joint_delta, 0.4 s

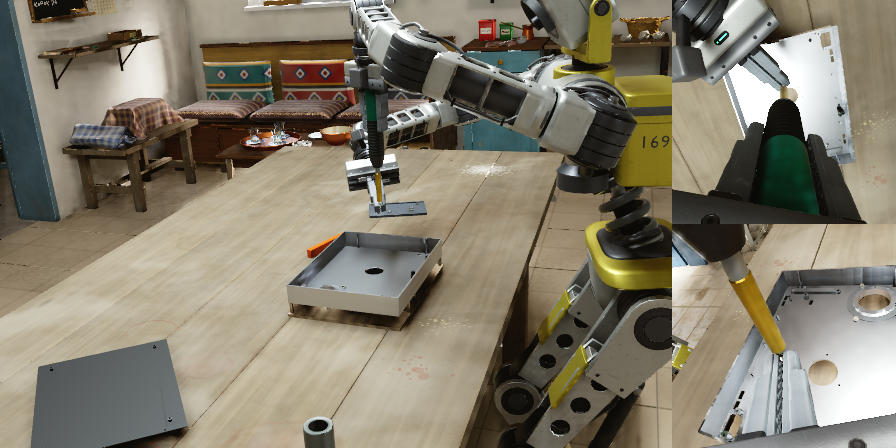R joints 65 48 -76 92 -46 64 -75, 424 -74 151, -23 85 -47, 97 22 -9, 2. L joints 113 0 -88 71 -69 99 -57, 422 -62 325, 0 0 -100, -76 65 0, 31. Torso joints 370. Base. Camera 238 1359 647, 18 -92 -34, -98 -16 -7

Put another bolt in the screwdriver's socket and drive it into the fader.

R500500500501500500500499 L499503496507501495532469 B500500500
